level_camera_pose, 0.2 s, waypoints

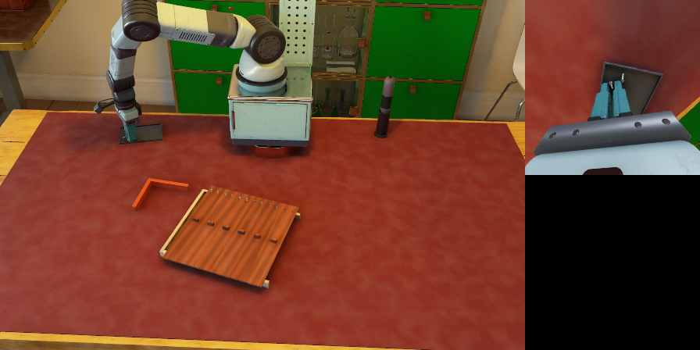R -459 1112 1542, 0 100 -1, -53 1 85, 10. Camera 1129, 0 64 77, 100 1 0
R385778636500600499447501585010

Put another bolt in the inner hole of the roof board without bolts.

hold
